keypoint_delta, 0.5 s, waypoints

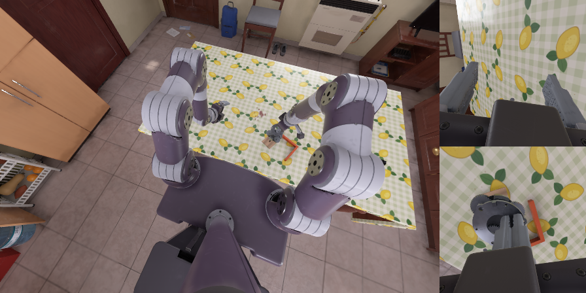R 340 715 401, 7 97 24, 80 -20 57, 4. L 21 713 507, 47 63 62, -38 77 -51, 89. Base. Camera 889, 0 93 37, 100 0 0

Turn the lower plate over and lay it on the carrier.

R511527527489504446481513444 L471506531464520457388560523 B500500500
